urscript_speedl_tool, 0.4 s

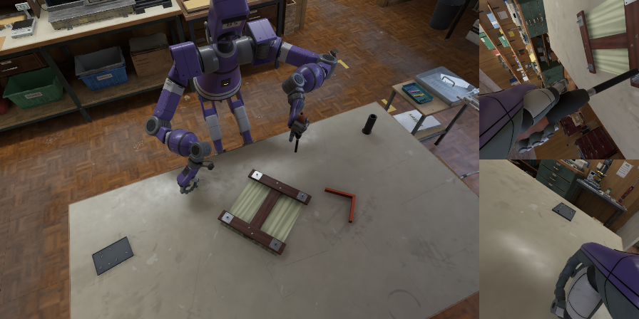R -280 1090 668, 5 99 -9, -84 0 -54, 0, tips 18 40 106, 20 52 108, 7 45 64, -10 42 57. L 231 805 733, 67 33 -67, 73 -10 68, 0, tips 65 -96 79, 21 -32 75, 6 -27 68, -11 -28 65. Base. Camera 1119, -4 79 61, 100 5 0

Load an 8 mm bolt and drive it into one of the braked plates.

speedl(in_tool([0.020, -0.036, -0.090, 0.01, -0.03, -0.45]), a=5) # right
rq_move(255) # right
set_thumb([0.000, 0.000, 0.000]) # right
set_index([0.000, 0.000, 0.000]) # right
set_middle([0.000, 0.000, 0.000]) # right
set_ring([0.000, 0.000, 0.000]) # right
speedl(in_tool([-0.001, -0.010, 0.000, 0.02, 0.03, 0.00]), a=5) # left
rq_move(255) # left
set_thumb([0.000, 0.000, 0.000]) # left
set_index([0.000, 0.000, 0.000]) # left
set_middle([0.000, 0.000, 0.000]) # left
set_ring([0.000, 0.000, 0.000]) # left
set_base([0.000, 0.000, 0.000])
